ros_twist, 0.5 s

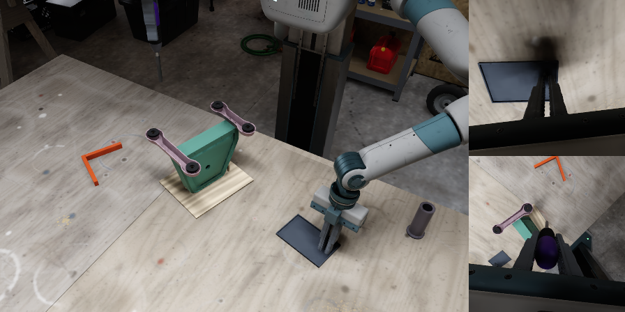R 540 -191 461, 0 0 -100, -86 -52 -1, 33. L 586 354 17, 16 -2 -99, 11 99 0, 8. Base. Camera 1258 484 976, -61 -37 -70, -53 85 0

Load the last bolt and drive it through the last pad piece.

right_twist: {linear: {x: 0.000, y: 0.000, z: 0.000}, angular: {x: 0.00, y: 0.00, z: 0.00}}
right_gripper: {position: 0.023}
left_twist: {linear: {x: 0.000, y: 0.000, z: -0.003}, angular: {x: 0.00, y: 0.00, z: 0.00}}
left_gripper: {position: 0.005}
cmd_vel: {linear: {x: 0.000, y: 0.000}, angular: {z: 0.000}}
